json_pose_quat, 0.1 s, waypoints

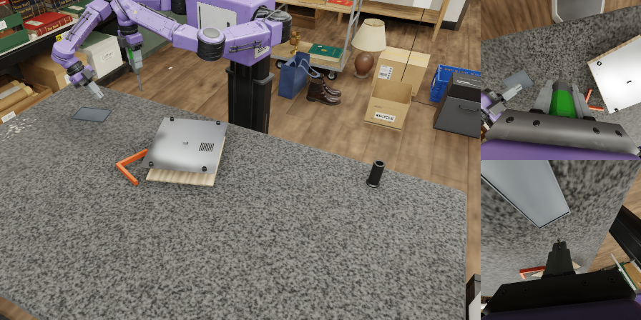R 508 -344 105, -21 49 -85, -97 -19 14, 2. L 425 -165 275, -2 1 -100, 18 98 0, 33. Base. Camera 1252 941 919, -62 -45 -65, -60 80 1
{"right": {"position": [0.508, -0.344, 0.105], "rotation": [0.121, -0.730, 0.625, 0.250], "gripper": 0.002}, "left": {"position": [0.425, -0.165, 0.275], "rotation": [0.010, -0.090, -0.996, -0.002], "gripper": 0.033}, "base": [0.000, 0.000, 0.000]}

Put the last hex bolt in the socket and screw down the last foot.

{"right": {"position": [0.490, -0.320, 0.108], "rotation": [0.082, -0.505, 0.780, 0.361]}, "left": {"position": [0.425, -0.165, 0.276], "rotation": [0.008, -0.090, -0.996, 0.000], "gripper": 0.023}, "base": [0.000, 0.000, -0.001]}
